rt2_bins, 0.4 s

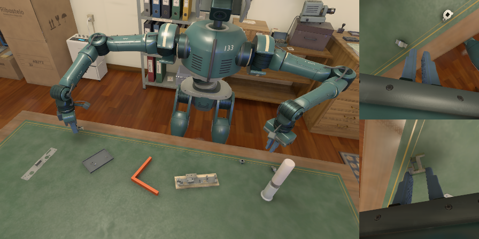R 382 -594 55, 0 0 -100, 81 58 0, 24. L 370 301 132, 0 0 -100, -77 -64 0, 11. Base. Camera 999 -20 796, -73 -9 -68, -17 98 6

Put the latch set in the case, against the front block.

0 138 200 142 128 131 76 254 128 128 128 128 128 128 230 128 128 128
